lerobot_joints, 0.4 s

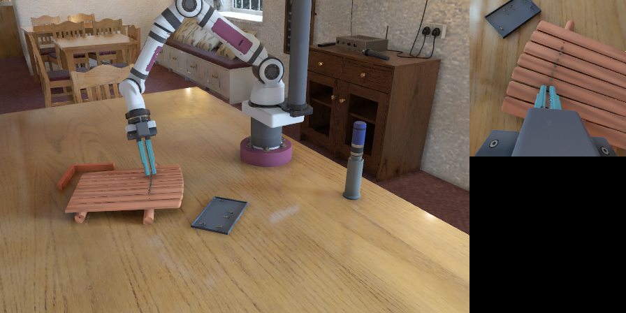R joints 15 45 104 26 54 -145, 395 12 47, 2 48 -88, 100 -9 -3, 6. Camera 664 1038 550, -43 -81 -41, -88 47 -1
{"j1.pos": 15.0, "j2.pos": 44.5, "j3.pos": 103.7, "j4.pos": 25.9, "j5.pos": 54.3, "j6.pos": -145.4, "grip.pos": 8}

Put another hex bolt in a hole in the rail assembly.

{"j1.pos": 15.1, "j2.pos": 44.8, "j3.pos": 103.7, "j4.pos": 26.2, "j5.pos": 54.0, "j6.pos": -145.6, "grip.pos": 0}
